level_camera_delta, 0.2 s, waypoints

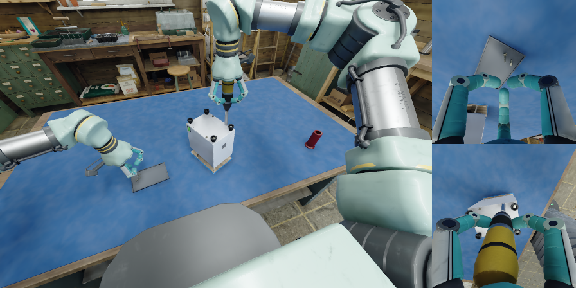R 36 275 462, 4 100 7, 7 6 -100, 31, tips 0 -30 134, 21 10 133, -13 10 130. L -320 495 337, 10 99 14, -99 9 10, 13, tips 0 15 132, 13 -8 133, -13 -7 133. Base. Head -19 47. Camera 575, 0 73 68, 100 0 0

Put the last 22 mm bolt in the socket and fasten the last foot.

R500502501498500500486t500516491i478489485m513491490 L496543496502499498499t500499500i500500500m500500499 B500500500 E501500
